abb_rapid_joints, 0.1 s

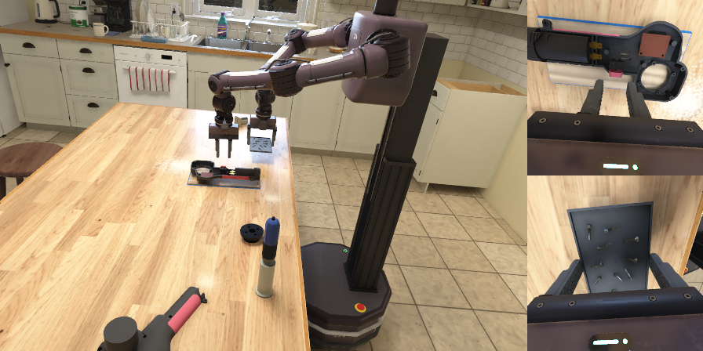R joints 72 43 -105 99 -64 -18 51, 417 -185 71, 1 0 -100, -100 -6 -1, 96. L joints 72 1 -92 44 -76 -9 45, 557 25 100, -3 0 -100, 100 6 -3, 33. Torso joints 813. Base. Camera 431 1301 725, -2 -88 -48, -100 -2 9
T_ROB_R: MoveAbsJ [72.0,42.7,-105.2,99.0,-64.5,-17.8,50.6], vmax, fine, tool0;
T_ROB_R: g_MoveTo 95.9;
T_ROB_L: MoveAbsJ [72.1,1.5,-92.1,43.8,-76.2,-9.3,45.0], vmax, fine, tool0;
T_ROB_L: g_MoveTo 33.0;
Set_torso [812.7];
Set_base [0.0,0.0,0.0];

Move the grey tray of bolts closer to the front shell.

T_ROB_R: MoveAbsJ [70.0,40.9,-104.5,102.7,-65.9,-20.8,58.6], vmax, fine, tool0;
T_ROB_R: g_MoveTo 85.8;
T_ROB_L: MoveAbsJ [72.1,1.4,-92.1,43.7,-76.2,-9.3,45.0], vmax, fine, tool0;
Set_base [0.0,0.1,0.0];
